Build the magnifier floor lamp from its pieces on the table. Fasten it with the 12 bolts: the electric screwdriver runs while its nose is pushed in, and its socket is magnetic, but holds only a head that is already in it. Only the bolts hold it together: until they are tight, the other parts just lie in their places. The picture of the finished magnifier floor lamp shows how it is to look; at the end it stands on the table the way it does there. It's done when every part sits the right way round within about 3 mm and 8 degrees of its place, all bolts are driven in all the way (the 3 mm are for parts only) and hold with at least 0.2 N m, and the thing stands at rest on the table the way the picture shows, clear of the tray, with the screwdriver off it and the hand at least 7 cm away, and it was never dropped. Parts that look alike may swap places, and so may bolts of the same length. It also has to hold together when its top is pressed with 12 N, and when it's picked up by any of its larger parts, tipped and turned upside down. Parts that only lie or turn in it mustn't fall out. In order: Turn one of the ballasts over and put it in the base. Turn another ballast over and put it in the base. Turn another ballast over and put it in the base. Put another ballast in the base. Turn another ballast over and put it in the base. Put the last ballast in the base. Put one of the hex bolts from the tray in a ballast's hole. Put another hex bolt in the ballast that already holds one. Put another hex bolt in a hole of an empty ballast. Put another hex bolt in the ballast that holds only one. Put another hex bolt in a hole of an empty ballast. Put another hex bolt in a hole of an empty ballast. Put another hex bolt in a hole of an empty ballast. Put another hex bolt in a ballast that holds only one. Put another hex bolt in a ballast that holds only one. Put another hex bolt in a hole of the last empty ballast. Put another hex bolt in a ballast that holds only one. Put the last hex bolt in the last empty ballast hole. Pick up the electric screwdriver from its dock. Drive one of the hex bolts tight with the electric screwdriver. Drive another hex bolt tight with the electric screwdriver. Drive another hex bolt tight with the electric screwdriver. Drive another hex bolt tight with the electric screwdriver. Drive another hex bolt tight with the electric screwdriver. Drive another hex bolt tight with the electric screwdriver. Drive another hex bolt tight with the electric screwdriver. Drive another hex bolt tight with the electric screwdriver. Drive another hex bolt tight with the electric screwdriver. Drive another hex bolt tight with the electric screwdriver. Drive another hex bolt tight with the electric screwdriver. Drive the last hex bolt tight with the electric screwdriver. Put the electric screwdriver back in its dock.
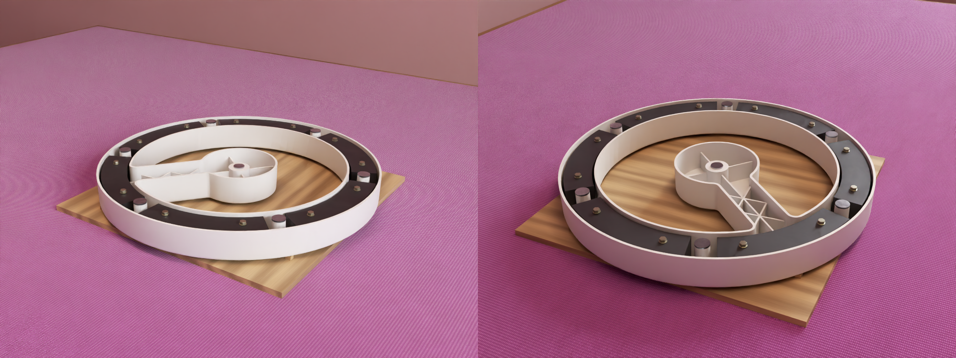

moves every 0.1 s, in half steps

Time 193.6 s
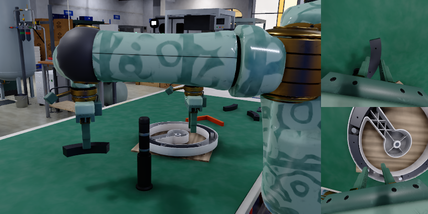C515 R536588498501600500497500600037e595526532 L454580440500600500474500597028e474513369

B501445481
B502443480
B502443481
B502449482
B502456484
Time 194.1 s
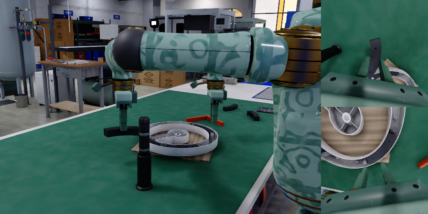C515 R561588528501600500504500600037e622526557 L475579476500600499481501598028e489513404

R500498496500500500500 B501465488
B501475492
R500498498 B501488496
B501492497
B503484494
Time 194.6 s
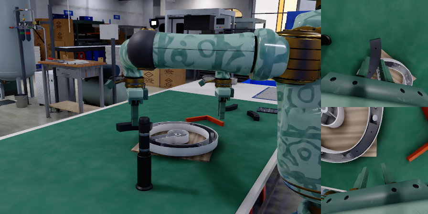C515 R569588537501600500506500600037e633526567 L482580487500600500484500599028e496513417

B505471490
L507494509 B507459485
B509450482
B510445481
B510443480
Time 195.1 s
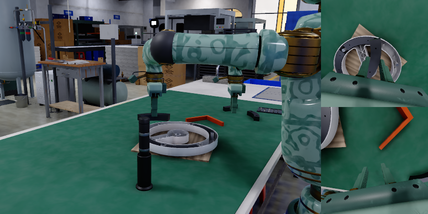C515 R587588560501600500512500599037e654526587 L498580516500600500489500599028e508513445

B510443480
B509448481
B507456484
B506467489
B504479493
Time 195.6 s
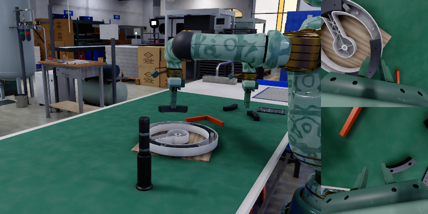C515 R611588587501600499519500598037e678526607 L519579548499600499496500600028e523513475

hold
hold
hold
hold
hold
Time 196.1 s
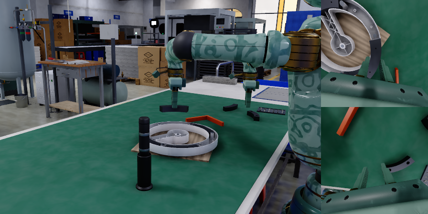C515 R612588587501600500519500598037e680526609 L519580549500600500496500600028e524513478

hold
hold
hold
hold
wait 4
L506498503
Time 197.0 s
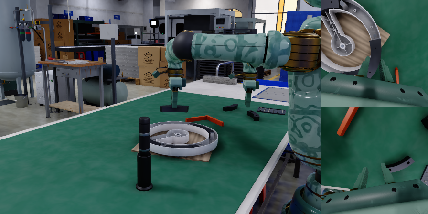C515 R611588587501600500519500598037e680526609 L519580549500600500496500600028e524513478

L511504507
L511522507
L508538503
L502536500
L500522498
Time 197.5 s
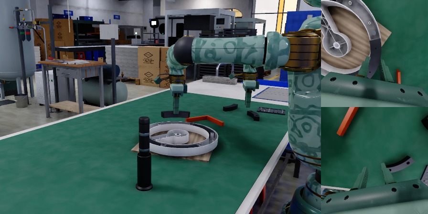C515 R611588587501600500519500598037e679526609 L521587550500600500496500600028e525517480

L502508498
hold
hold
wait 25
L500498500502500500500
L498502500
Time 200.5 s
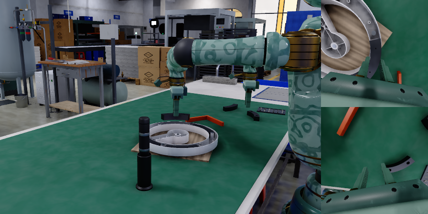C515 R611588587501600500519500598037e680526609 L521589550500600500496500600028e525518480

L498506498
L498506498
L500504498
L500504498
L500506498502500500500
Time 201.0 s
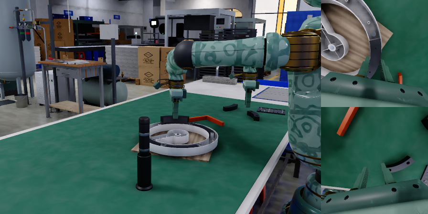C515 R611588587501600500519500598037e680526609 L520592550500600501496499600028e525520479

L500506498
L500506498
L502506500
L502506500
L502504500
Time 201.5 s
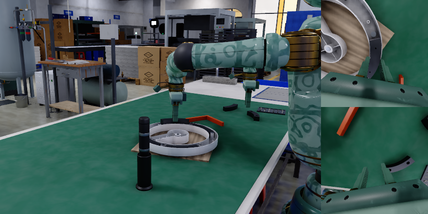C515 R611588587501600500519500598037e680526609 L520595550500600501496499600028e525522479

L502504498
L502506498
L500504498
L500500500
L502498500
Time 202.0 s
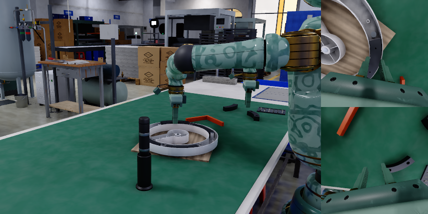C515 R611588587501600500519500598037e680526609 L520597550500600501496499600028e526523480

hold
hold
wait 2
L500498500500500500515
L500498498500500500510
hold
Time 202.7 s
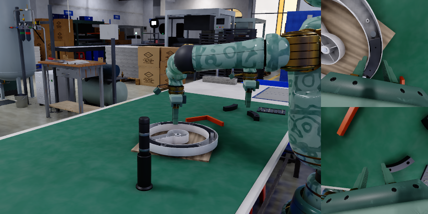C515 R611588587501600500519500598037e680526609 L520597550500600501496499600043e526523480

hold
hold
hold
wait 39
R502498500500504500500 L502490500
R504498502500508500505 L502480500
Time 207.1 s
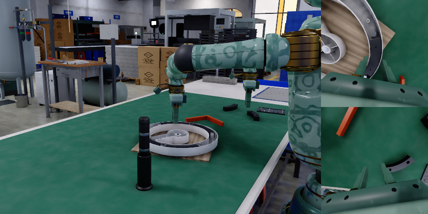C515 R612588587501600500521500598037e680526609 L521596550500600501496499600038e525523480

R507500507500514500500 L500466498
R511500509500520500500 L498454498
R515500513502528500500 L500458500
R517500516502534500500 L502474502
R519500516500534500500 L500486502
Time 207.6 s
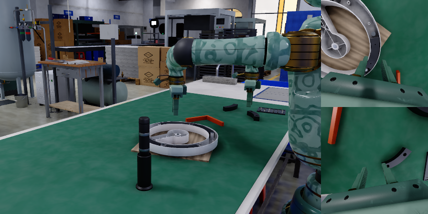C515 R615588591501600500545500589042e683525609 L520587550500600501496499600038e525518479

R519500514500534500500
R519502514500534500506
R519502516500534500504
R520500518502534500500
R521500516502536500500
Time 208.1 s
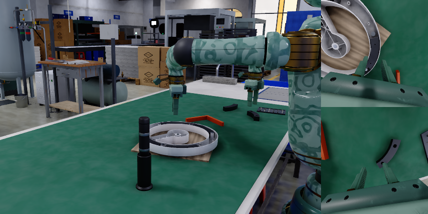C515 R620589595501600500572499570046e689523609 L520587550500600501496499600038e525517479

R519502514500536500500
R519500516500534500504
R516500518500534500500
R516500518500534500504
R519500516500534500500
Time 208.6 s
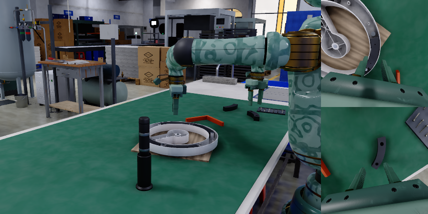C515 R625589600501600500591499542052e695522609 L520587550500600501496499600038e525517479

R519500516502536500500
R519500516502536500500
R517500514500532500503
R517500514500530500500
R515500511500526500500
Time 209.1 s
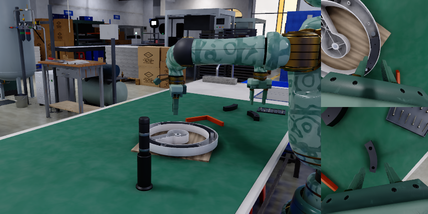C515 R629589604501600500599499511055e700521609 L520587550500600501496499600038e525517479

R509500509500518500500
R506500505500510500500
hold
R502500500502502502500
hold
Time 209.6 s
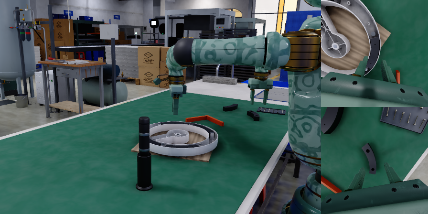C515 R630590605500600501600500504055e702521608 L520587550500600501496499600038e525517479

R500498498500500500500
hold
hold
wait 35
R500500500500500500503
R498508502
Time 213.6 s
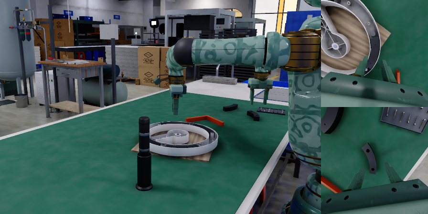C515 R630590605500600501600500504058e702521608 L520587550500600501496499600038e525517479

R496516504500500500489
R493530505
R491540505500502500491
R494540503
R496536502
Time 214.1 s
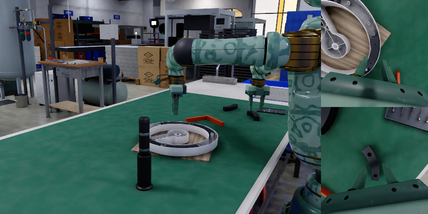C515 R628599607501600500600499503044e699525608 L520587550500600501496499600038e525517479

R498530500
R500524498
R500518498
R500514498500500502503
hold
